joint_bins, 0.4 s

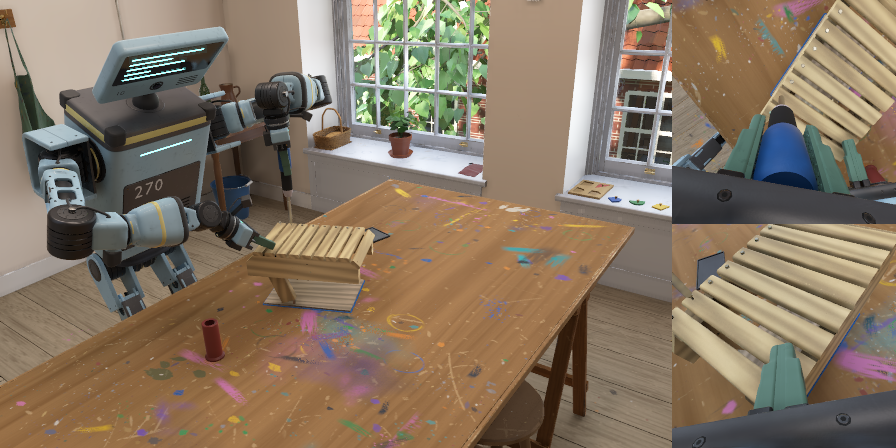R joints 104 31 -100 113 -126 30 30, 468 51 187, 29 75 -60, 93 -36 0, 0. L joints 128 46 -84 120 103 -102 -60, 409 203 346, 7 8 -99, 71 -70 0, 36. Torso joints 445. Base. Camera 1536 -932 868, -59 70 -40, 78 63 -6

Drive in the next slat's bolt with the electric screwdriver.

128 128 128 128 128 128 128 0 127 129 127 129 126 129 128 61 128 128 128 128
